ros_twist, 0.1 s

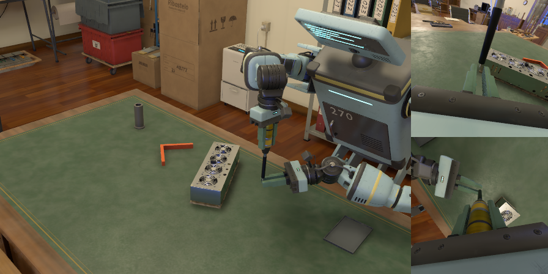R 602 -27 258, 0 4 -100, 100 -9 0, 32. L 595 -23 116, 75 -63 -18, -64 -76 0, 12. Base. Camera 1561 674 918, -62 -62 -48, -72 70 2

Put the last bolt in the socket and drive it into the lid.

right_twist: {linear: {x: 0.001, y: -0.001, z: 0.012}, angular: {x: 0.00, y: 0.00, z: 0.00}}
right_gripper: {position: 0.000}
left_twist: {linear: {x: 0.000, y: 0.000, z: 0.000}, angular: {x: 0.00, y: 0.00, z: 0.00}}
left_gripper: {position: 0.012}
cmd_vel: {linear: {x: 0.000, y: 0.000}, angular: {z: 0.00}}
